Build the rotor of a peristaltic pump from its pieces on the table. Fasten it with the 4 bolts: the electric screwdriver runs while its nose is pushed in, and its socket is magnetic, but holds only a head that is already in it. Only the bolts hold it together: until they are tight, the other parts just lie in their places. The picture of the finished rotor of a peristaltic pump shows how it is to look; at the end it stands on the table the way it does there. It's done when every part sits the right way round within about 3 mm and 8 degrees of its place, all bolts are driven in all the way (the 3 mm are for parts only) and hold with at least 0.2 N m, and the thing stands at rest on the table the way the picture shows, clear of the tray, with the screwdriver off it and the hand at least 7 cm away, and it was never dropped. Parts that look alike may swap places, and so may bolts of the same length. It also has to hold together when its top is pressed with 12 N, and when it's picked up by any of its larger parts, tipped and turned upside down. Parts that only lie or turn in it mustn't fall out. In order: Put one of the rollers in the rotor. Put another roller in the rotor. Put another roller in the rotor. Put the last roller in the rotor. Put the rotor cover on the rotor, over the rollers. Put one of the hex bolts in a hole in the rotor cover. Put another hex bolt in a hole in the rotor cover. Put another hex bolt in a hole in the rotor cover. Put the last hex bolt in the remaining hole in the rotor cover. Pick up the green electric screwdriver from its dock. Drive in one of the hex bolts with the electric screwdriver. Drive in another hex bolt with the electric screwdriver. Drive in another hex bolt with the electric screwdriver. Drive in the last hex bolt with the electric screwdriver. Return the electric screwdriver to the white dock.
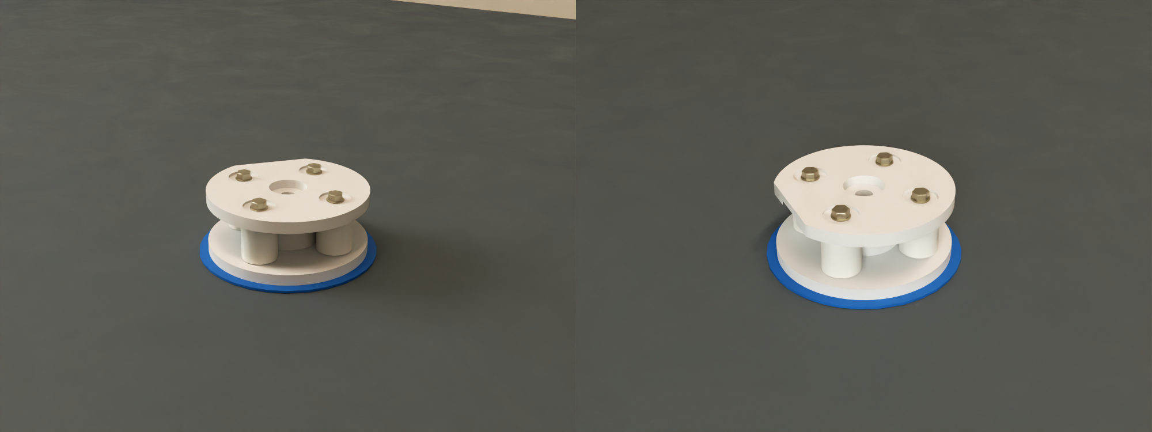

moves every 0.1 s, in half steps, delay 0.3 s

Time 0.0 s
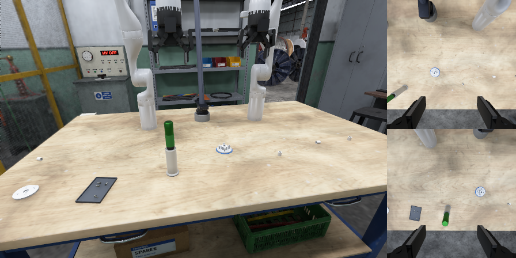C523 R482508413498600500599502517085e432427474 L563507444500600499599500516085e596425515

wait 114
R500500500500500500460 L501500498500500500460
R494504498499506502460 L507506492499498502460
R486508498501516502460 L513512483501494504460
R475514494503530505464 L527524466502486509460
R463522491502542509500 L538532449500480515476
R453530490501554511500e511500499 L551542436499476516500
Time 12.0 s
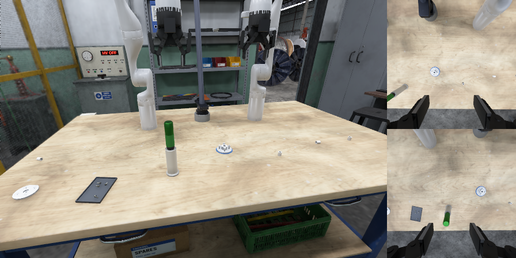C523 R482509413497600500599503513054e432427474 L564508443499600499599501517065e596425515

R445530488500562513500e522500504 L555548429501474519500
R443530487500564515500e528500504 L556552425502474521500
R445530488497564516500e529500502 L557550423502472521500
R445532490495564517500e529502500 L557548423504472520500
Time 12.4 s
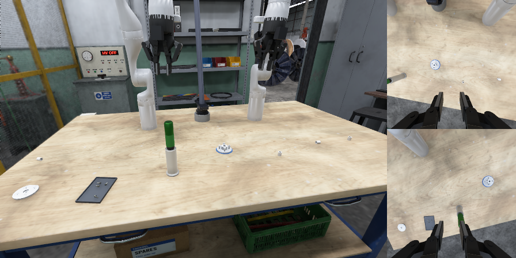C523 R473514411491600503597509479030e433427473 L572516432489599498594511531030e598426509

R445532490493564517500e532502497 L557548423504474520500
R443534487493564517500e535504496 L559550424504474520500
R441534488490564518500e538506493 L559550424506474521500
R440534490488564517500e540506493 L559550424508474521500
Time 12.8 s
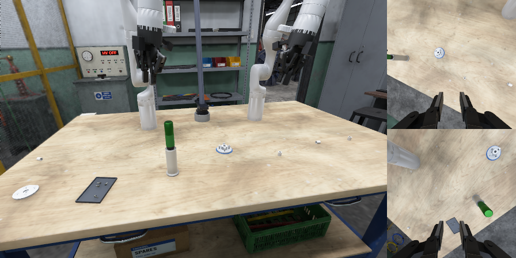C523 R460520409482598507574519436030e439428473 L584527416475597498584523550030e603429495

R442532493488562519500e543508494 L557550428508474521500
R439532496488560519500e547510491 L558548438509474519500
R438530498486560519500 L558550453509476519500
R439530496483560520500e533510487 L556548481511478520500
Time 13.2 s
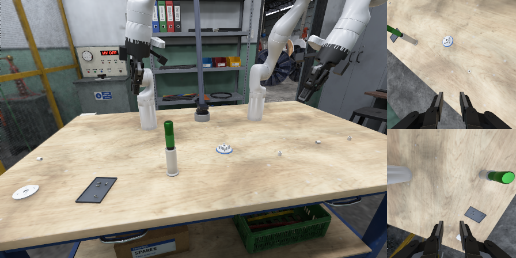C523 R448528407474596511533520408030e447429472 L597538400461592497568531566030e613438476

R442530499483558520500 L557548511511478520500
R442530499481556521500 L558544536511478520500
R438530498481556521500 L560544556513478521500
R442532499479556521500e535518475 L561546567515478519500
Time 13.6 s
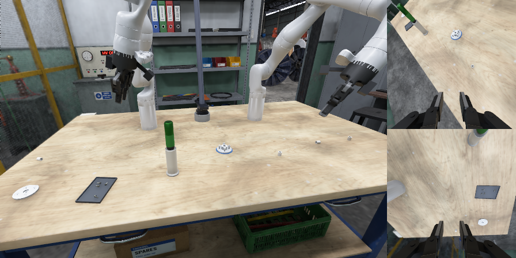C523 R435535406466593515486511402030e455431469 L609548393448586497551533580030e626449463

R441530501477556522500 L561546567515480519500
R443530502477554522500 L562548565515480519500
R439532502476554524500 L564552565516480522500
R453526503480542519500 L549540552514486517500
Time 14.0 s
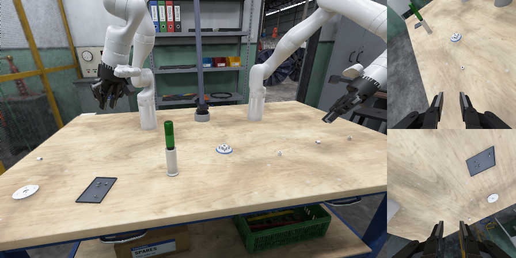C523 R422541407459589518446492416030e462434463 L622558405437578496532531590030e639454465

R479510500489520509500 L525520526508492509500
R496500499
hold
R500500500
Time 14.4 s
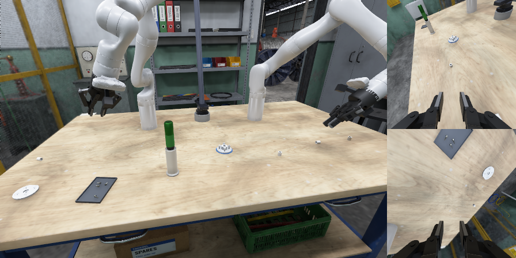C523 R411547407453586520424471442030e468439457 L633567417428569495517524596030e654462468

R500500500500500500500
R483510501491516508500 L519514518506496506500
R460524502480538517500 L548534548514488515500e547542504
R446532507472552523500e548542460 L569550569519482520500
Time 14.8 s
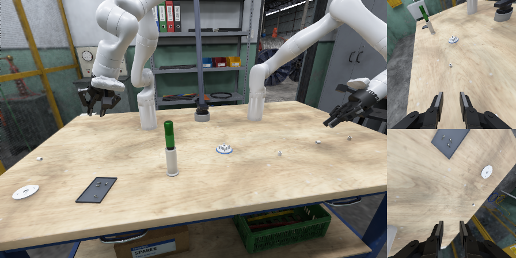C523 R411547407452586519424471443030e469440457 L633568417428569495516524596030e654463468

R444532506469554526500 L567548568518484522500
R446532507467552528500 L560548564519486520500
R444532506465552527500 L555550560519486518500
R443532508465550527500 L542548546516490515500
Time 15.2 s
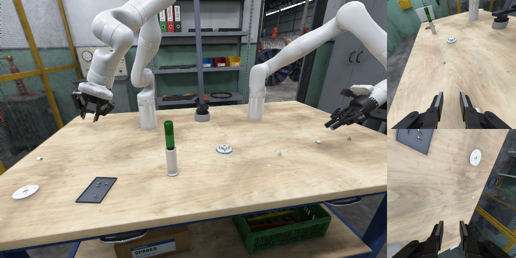C523 R403552408447582521416453472030e474445451 L643575427421562495505515599030e663470469

R442532505465550527500 L530546532512494510500
R442532505462548528500 L514536515505498506500
R443532504462546528500 L506524506
R443532502462544528500 L502512501500500500500
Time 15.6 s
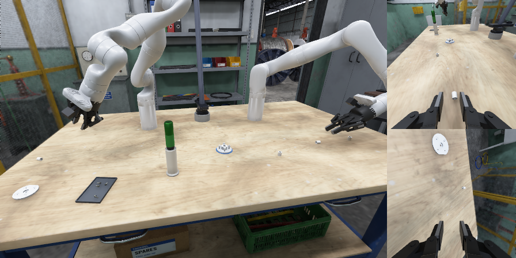C523 R391559410440576523426436518030e484457441 L654585439415552495495502600030e676486473

R441532501460544530500e523596444
R442532499458544529500
R442532497458542529500
R442532497457540531500
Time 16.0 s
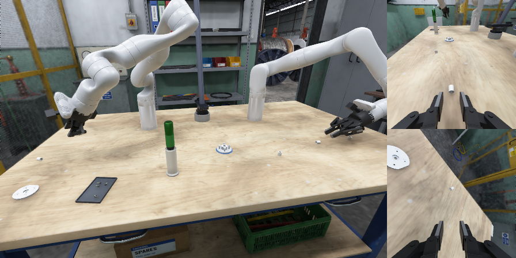C523 R378567410432569525454434559030e490474429 L656589440414551495495501600030e680492473

R442532497455540530500
R442532497455538530500
R442530497455536530500
R446534498458532529500
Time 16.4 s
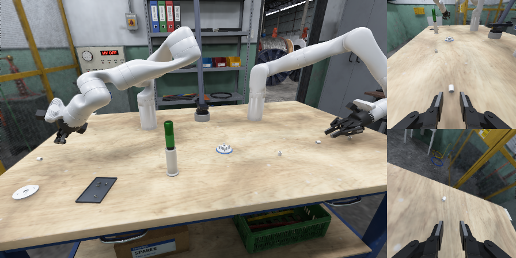C523 R366574410426561527492451587030e492496417 L656589440414551495495501600030e680492473

R451534498461528526500
R463536497469522520500
R475532499479514515500
R487528500488508507500
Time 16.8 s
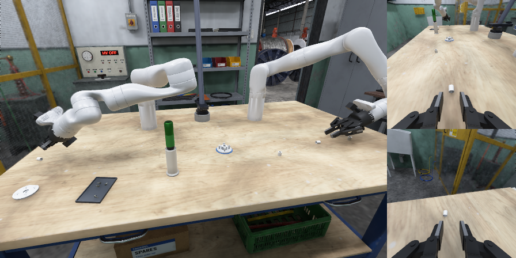C523 R354581409420553529524484596030e489518409 L656589440414551495495501600030e680492473

R496520499495502503500
R501510498
hold
hold
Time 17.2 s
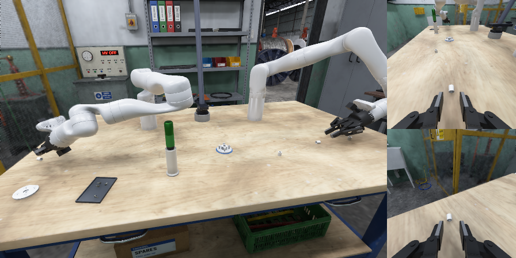C523 R349588409418550530534500594030e486532406 L656589440414551495495501600030e680492473

hold
hold
hold
hold
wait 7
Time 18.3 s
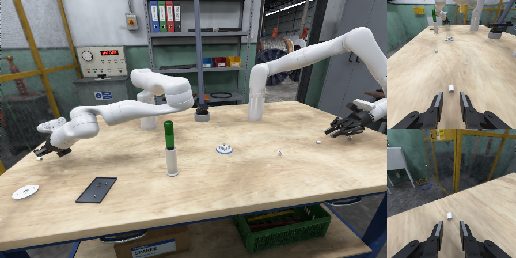C523 R349588409418549529534500594030e487533406 L656589440414551495495501600030e680492473

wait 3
L498500499
L494504500500498500500
L489508501
L484516499500496500500
L473522498500494500500
L469528499e495498490
L470528497501496498500
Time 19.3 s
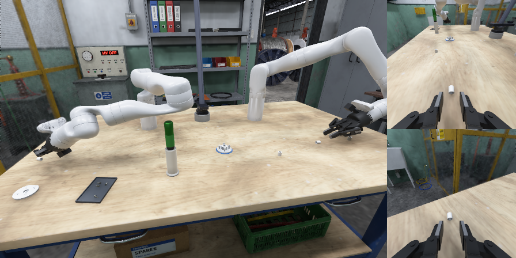C523 R349588409418549529534500594030e487533406 L654591440414551494493501600030e679492473

L476524497500496500500
L484516499
L491510502
L494506500
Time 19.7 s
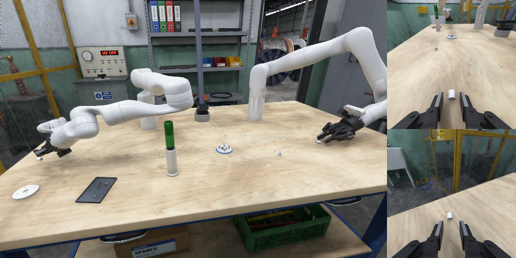C523 R349588409418549529534500594030e487533406 L647596440414551491490501600030e679492471

hold
L498504499500500500470
hold
hold
hold
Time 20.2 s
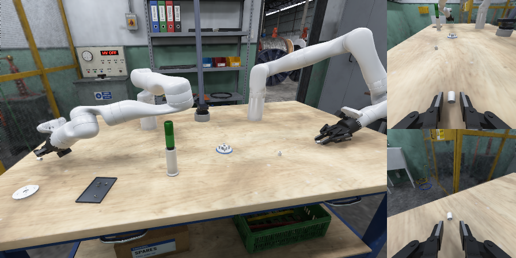C523 R349588409418549529534500594030e487533406 L646598440414551490489501599030e679493471

hold
hold
hold
hold
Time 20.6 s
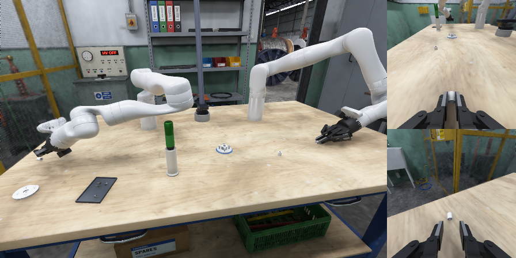C523 R349588409418549529534500594030e487533406 L646598440414551491490501599013e679493471

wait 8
L498502499
L498496499
L496484499
L498468499502500499500
L492458498505498497500
L476460497510498495500
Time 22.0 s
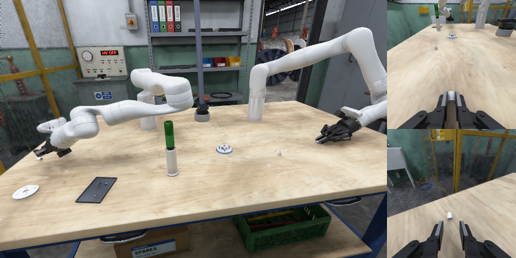C523 R349588409418549529534500594030e487533406 L645598440414551490489501599013e679492471

L454466492519496493500
L433476488528494490500e431438460
L416486487536490486500
L406490486541490483500
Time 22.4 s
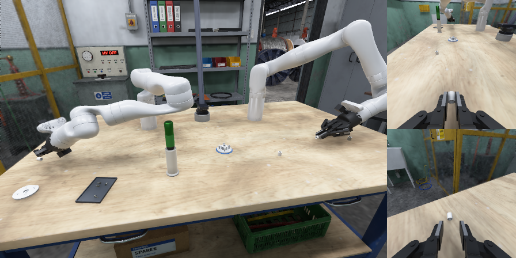C523 R349588409418549529534500594030e487533406 L643590439416553491488497599013e675484472

L404492486541488481500
L407494484537488480500e389450452
L412496486535488479500e386458455
L419494486533488481500
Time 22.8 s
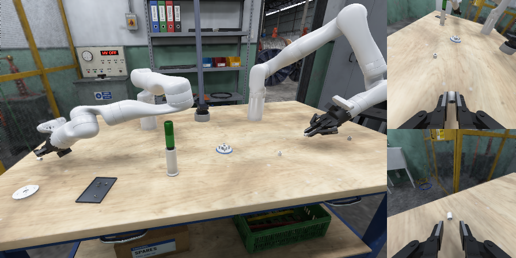C523 R349588409418549529534500594030e487533406 L626586437421562500480474594013e658471463

L422496487531488482500
L427496486529488481500e408478479
L427496486526488483500
L429494487524488482500
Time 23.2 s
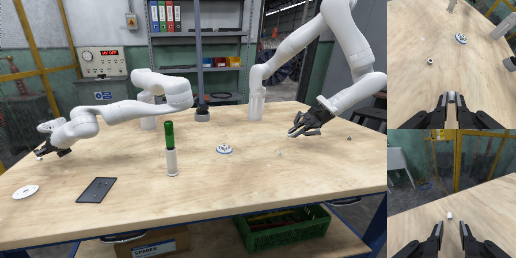C523 R349588409418549529534500594030e487533406 L606584434430571512467453582013e635462453

L430496489524488482500
L431496487524488482500
L431496487525488480500e406500486
L424496488525486478500e382508483
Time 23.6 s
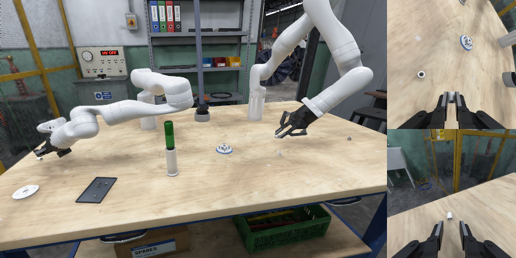C523 R349588409418549529534500594030e487533406 L590583431439576521453443567013e616458450

L418496488528484477500e362518486
L421496486528484477500e364528488
L424496488523486478500e376532496
L430498489521488479500e394534499
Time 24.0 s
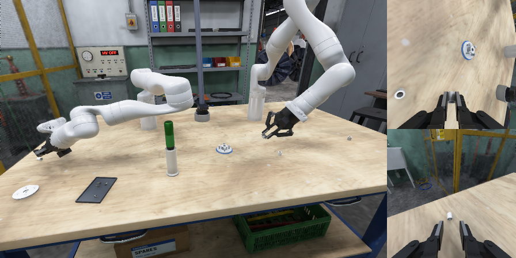C523 R349588409418549529534500594030e487533406 L574582428448580530438440551013e595458447

L432498490520488481500
L434498490520488481500e433530501
L434496490519488479500
L432500490519488479500
